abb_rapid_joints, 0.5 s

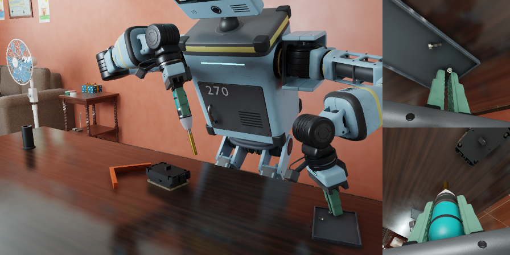R joints 116 11 -72 92 -91 86 124, 492 67 225, 4 35 -94, -69 -67 -28, 35. L joints 111 70 -102 106 -103 91 -12, 413 454 18, -22 27 -94, -78 -63 0, 7. Torso joints 369. Base. Camera 1237 604 414, -80 -55 -25, -57 82 -1
T_ROB_R: MoveAbsJ [116.4,11.4,-72.2,92.0,-91.3,86.4,124.1], vmax, fine, tool0;
T_ROB_R: g_MoveTo 34.9;
T_ROB_L: MoveAbsJ [111.2,69.9,-101.7,106.1,-103.0,91.4,-12.5], vmax, fine, tool0;
T_ROB_L: g_MoveTo 7.3;
Set_torso [369.3];
Set_base [0.0,0.0,0.0];

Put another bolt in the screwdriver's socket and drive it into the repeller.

T_ROB_R: MoveAbsJ [116.5,11.4,-72.1,92.1,-91.2,86.5,124.2], vmax, fine, tool0;
T_ROB_R: g_MoveTo 0.0;
T_ROB_L: MoveAbsJ [111.7,70.5,-101.1,106.5,-102.3,91.7,-13.8], vmax, fine, tool0;
T_ROB_L: g_MoveTo 0.3;
